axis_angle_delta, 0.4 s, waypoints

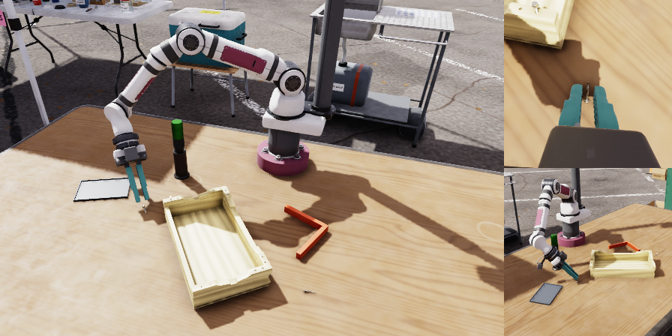R 351 -312 36, 46 45 -77, 70 -71 0, 12. Camera 1044 201 688, -79 -23 -56, -29 96 2

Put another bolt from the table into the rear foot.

position: 0.2 0.2 -2.3; rotation: 0.00 0.00 -1.00 0.8
